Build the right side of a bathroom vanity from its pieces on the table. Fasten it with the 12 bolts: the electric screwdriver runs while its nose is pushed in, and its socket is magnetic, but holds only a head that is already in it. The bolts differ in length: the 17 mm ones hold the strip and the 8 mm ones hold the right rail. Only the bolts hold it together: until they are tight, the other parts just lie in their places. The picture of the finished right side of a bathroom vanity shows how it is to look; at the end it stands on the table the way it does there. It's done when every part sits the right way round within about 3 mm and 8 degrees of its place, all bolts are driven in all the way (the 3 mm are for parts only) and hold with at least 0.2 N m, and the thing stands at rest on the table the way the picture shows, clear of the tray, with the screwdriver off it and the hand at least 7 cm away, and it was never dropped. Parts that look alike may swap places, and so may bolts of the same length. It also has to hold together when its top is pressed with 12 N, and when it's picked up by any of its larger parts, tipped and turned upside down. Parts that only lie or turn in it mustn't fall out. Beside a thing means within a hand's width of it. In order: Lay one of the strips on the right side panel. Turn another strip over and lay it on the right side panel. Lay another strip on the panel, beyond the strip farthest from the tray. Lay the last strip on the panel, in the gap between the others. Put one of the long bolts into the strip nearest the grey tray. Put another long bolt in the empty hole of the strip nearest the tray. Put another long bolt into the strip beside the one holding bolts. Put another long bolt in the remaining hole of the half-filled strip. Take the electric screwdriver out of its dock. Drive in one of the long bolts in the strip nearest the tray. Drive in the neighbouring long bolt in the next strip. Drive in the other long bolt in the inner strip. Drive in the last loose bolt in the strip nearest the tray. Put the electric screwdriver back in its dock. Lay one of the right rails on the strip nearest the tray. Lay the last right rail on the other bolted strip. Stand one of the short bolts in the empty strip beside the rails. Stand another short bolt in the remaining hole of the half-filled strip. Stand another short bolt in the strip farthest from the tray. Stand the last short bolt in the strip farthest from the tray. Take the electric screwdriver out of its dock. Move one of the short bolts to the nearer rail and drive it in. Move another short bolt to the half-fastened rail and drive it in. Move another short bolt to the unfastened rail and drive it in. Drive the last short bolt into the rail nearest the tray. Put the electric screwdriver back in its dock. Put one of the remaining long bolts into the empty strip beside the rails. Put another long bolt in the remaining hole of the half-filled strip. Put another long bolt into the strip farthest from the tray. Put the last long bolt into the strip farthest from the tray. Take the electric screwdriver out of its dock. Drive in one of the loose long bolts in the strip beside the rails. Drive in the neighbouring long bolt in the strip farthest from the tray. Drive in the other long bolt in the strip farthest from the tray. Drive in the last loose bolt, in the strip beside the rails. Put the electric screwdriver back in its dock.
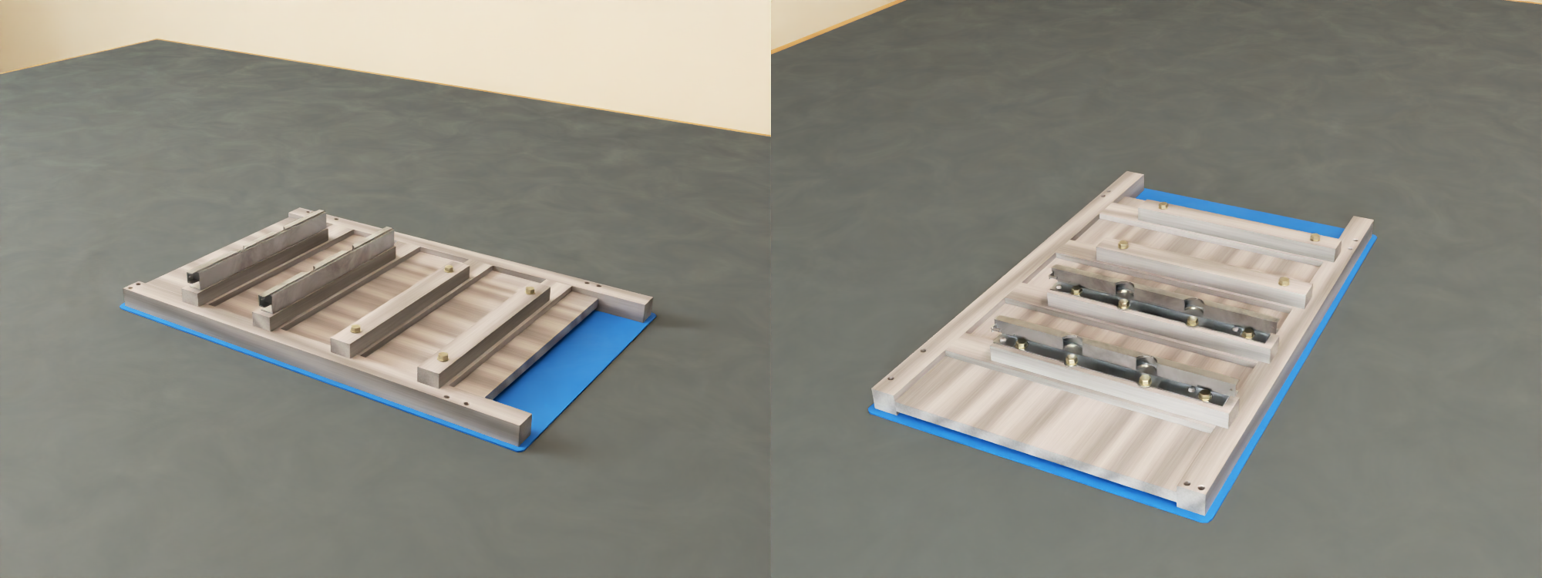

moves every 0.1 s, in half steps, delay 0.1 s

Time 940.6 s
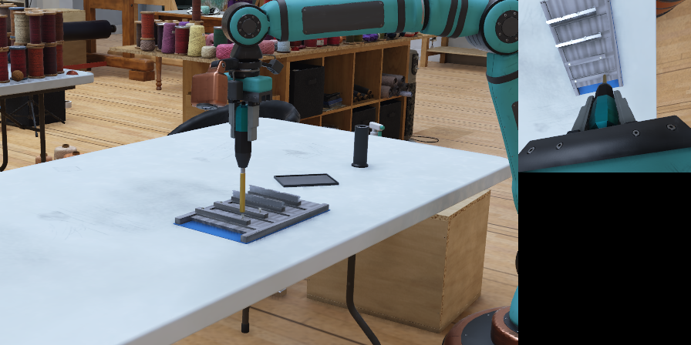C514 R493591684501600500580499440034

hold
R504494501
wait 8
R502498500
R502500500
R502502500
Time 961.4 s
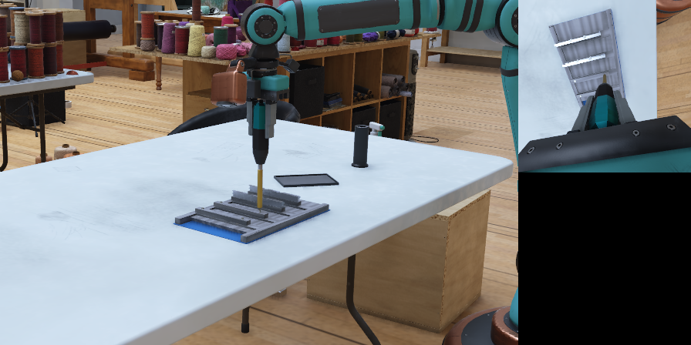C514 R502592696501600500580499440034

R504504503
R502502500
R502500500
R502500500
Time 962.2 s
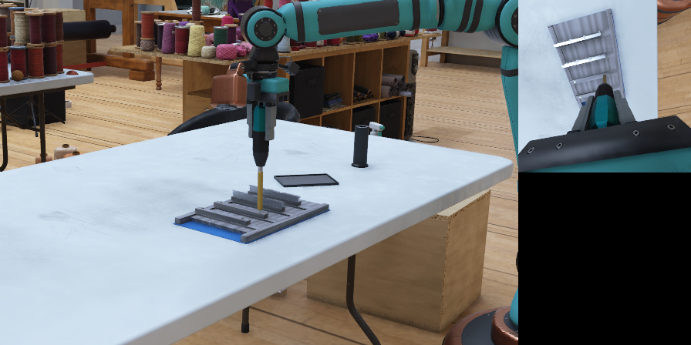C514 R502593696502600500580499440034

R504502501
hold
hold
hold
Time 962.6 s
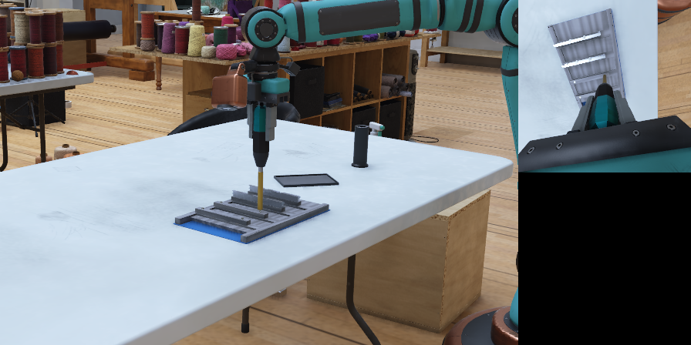C514 R502594696501600500580499440034

hold
R504502503
hold
hold
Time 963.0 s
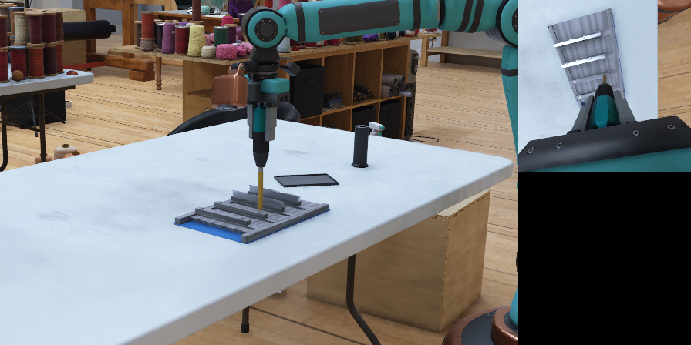C514 R502594696501600500580499440034

hold
hold
hold
R502502500
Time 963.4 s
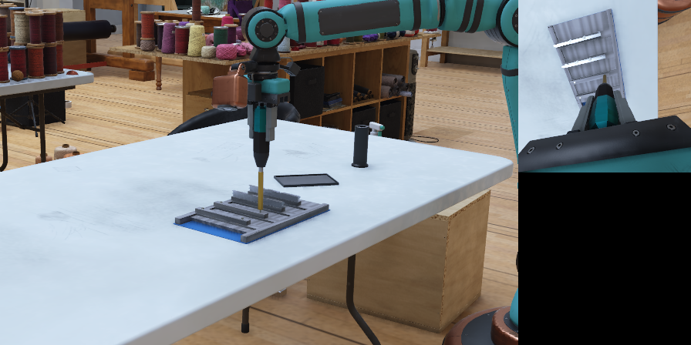C514 R502594696501600500580499440034

hold
hold
R502502500
hold
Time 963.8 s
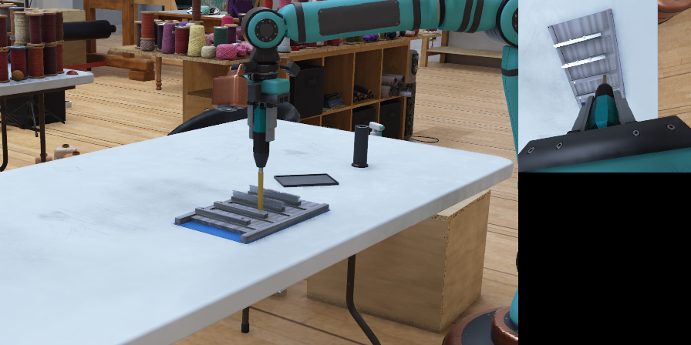C514 R502594696501600500580499440034

hold
R502502500
hold
hold
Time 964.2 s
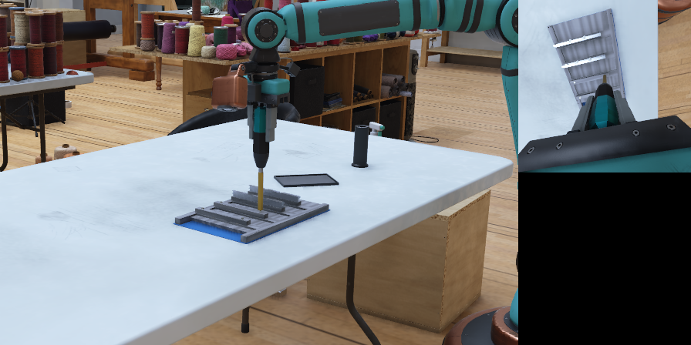C514 R502594696501600500580499440034

R502502500
hold
hold
R502502500
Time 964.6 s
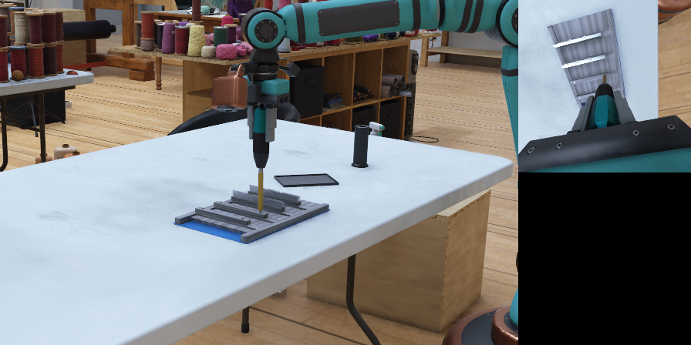C514 R502594696501600500580499440034

hold
hold
R504502501
hold
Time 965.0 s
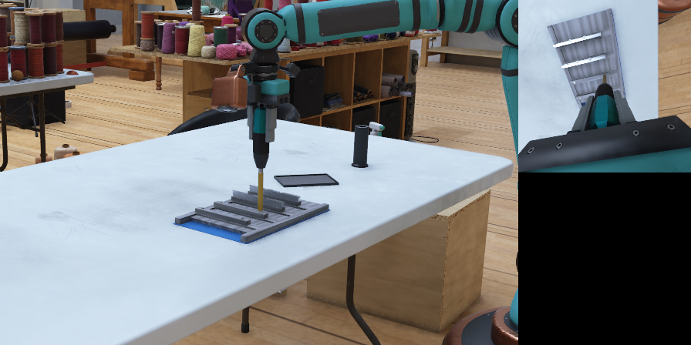C514 R502594696501600500580499440034

R502502500
R502502500
hold
R502504500
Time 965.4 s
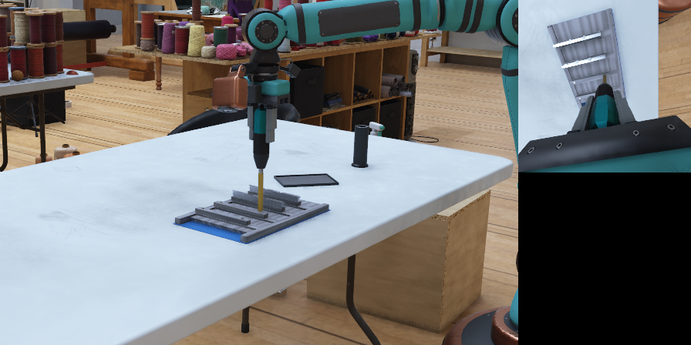C514 R502595696501600500580499440034

hold
hold
hold
hold
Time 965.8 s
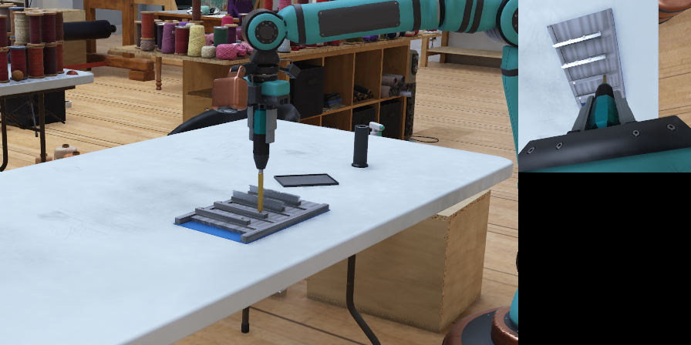C514 R502595696501600500580499440034

hold
R502502500
hold
hold
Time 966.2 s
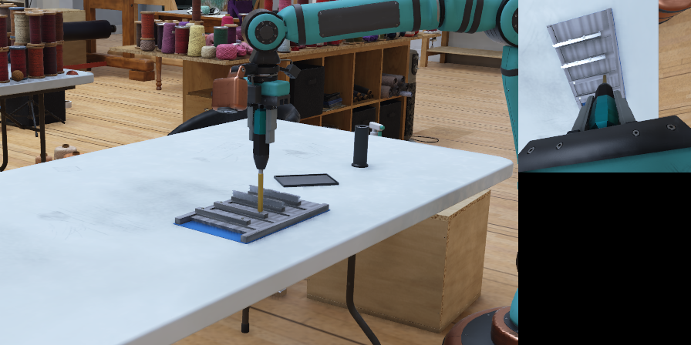C514 R502595696501600500580499440034

R502504500
hold
hold
hold
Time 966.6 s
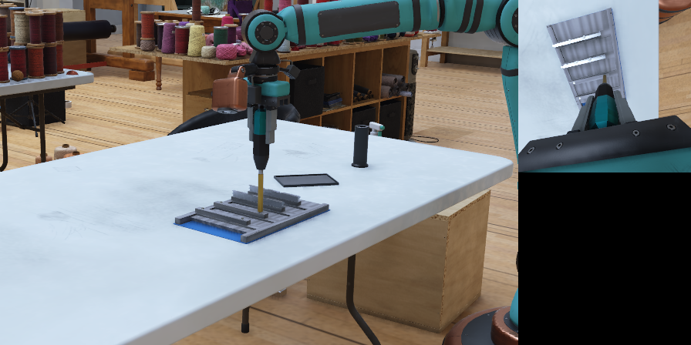C514 R502595696501600500580499440034

hold
hold
R502502500
hold
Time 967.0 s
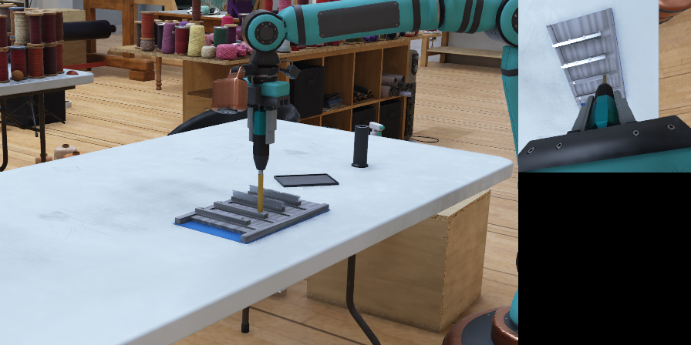C514 R502595696501600500580499440034

hold
R502502500
hold
R502504500
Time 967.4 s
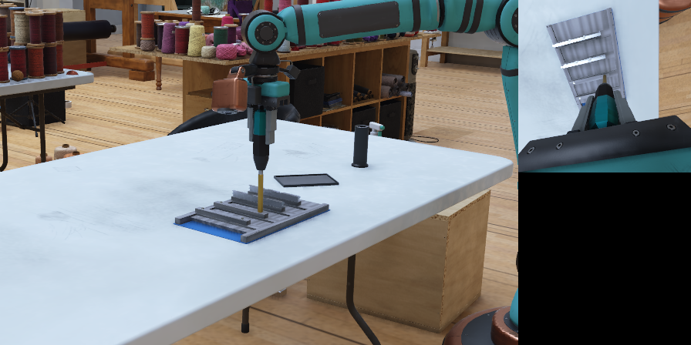C514 R502595696501600500580499440034

hold
hold
hold
hold
